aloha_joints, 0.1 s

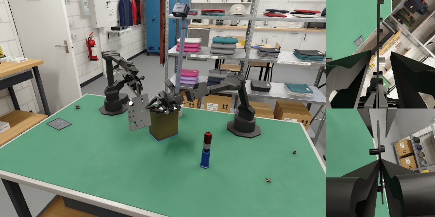R joints 48 3 87 -20 31 -36, 454 -84 1087, 70 52 -48, 64 -17 75, 2. L joints 35 31 57 59 49 -119, 509 -8 1057, 19 -92 -36, 65 -16 74, 24. Camera 1341 318 1507, -85 -26 -45, -29 96 0
[0.616, 0.537, 0.986, 1.022, 0.847, -2.070, 0.36, 0.840, 0.055, 1.511, -0.348, 0.547, -0.627, 0.03]

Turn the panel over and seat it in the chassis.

[0.606, 0.516, 1.018, 1.031, 0.861, -2.087, 0.36, 0.840, 0.055, 1.511, -0.348, 0.547, -0.627, 0.00]
